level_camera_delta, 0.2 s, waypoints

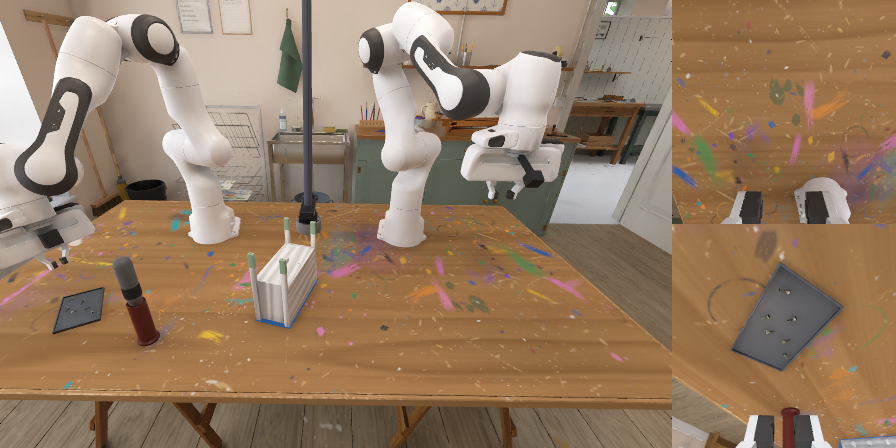R -686 447 652, 24 96 -12, 46 0 89, 12. L 387 261 675, 0 100 -1, -100 0 1, 27. Camera 591, 1 45 89, 100 -1 0

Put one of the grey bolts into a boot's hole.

R494529501501500501500 L500500500
